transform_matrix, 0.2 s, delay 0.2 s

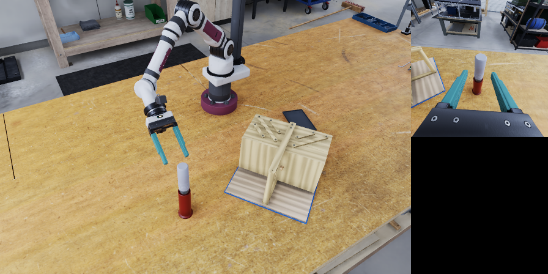R 401 -413 213, 88 -4 -48, -4 -100 0, 56. Camera 1007 -669 880, -64 38 -67, 50 86 1
matrix: 0.477 -0.042 0.878 0.401 -0.021 -0.999 -0.036 -0.413 0.879 -0.002 -0.477 0.213; gripper: 0.056

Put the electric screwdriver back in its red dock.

done
